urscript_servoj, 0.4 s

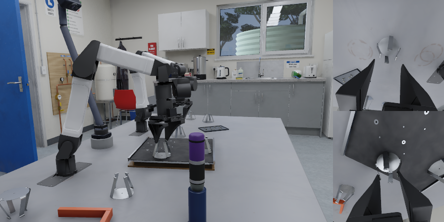R joints 28 16 92 70 97 63, 348 -126 94, 10 -8 -99, 58 81 -1, 43. L joints 9 -6 116 71 98 96, 296 241 92, 1 13 -99, -100 5 0, 60. Camera 672 -941 344, -34 93 -16, 94 34 -3
servoj([0.4865, 0.2737, 1.6043, 1.2143, 1.6888, 1.1022]) # right
rq_move(110) # right
servoj([0.1577, -0.1133, 2.0315, 1.2352, 1.7037, 1.6765]) # left
rq_move(52) # left

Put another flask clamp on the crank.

servoj([0.4865, 0.2730, 1.6193, 1.1962, 1.6886, 1.1023]) # right
rq_move(144) # right
rq_move(54) # left
